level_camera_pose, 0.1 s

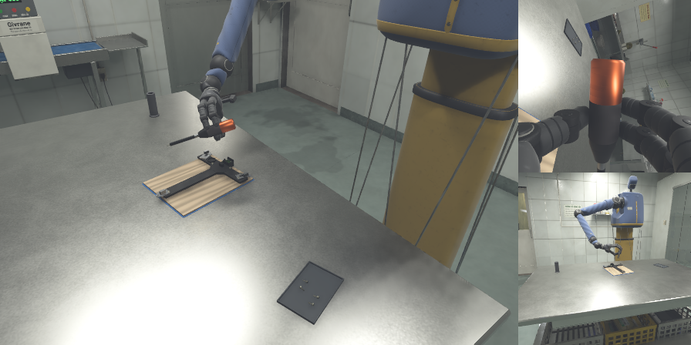R -139 468 979, 14 19 -97, -28 -93 -23, 28, tips 0 -26 176, 15 24 177, -15 25 178. Base. Camera 669, 0 54 84, 100 0 0
R465617495514519403472407477028t500500500i500500500m500500500 B500500500

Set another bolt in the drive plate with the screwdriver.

R461615505510514401441421483014t500520493i500483494m500485495
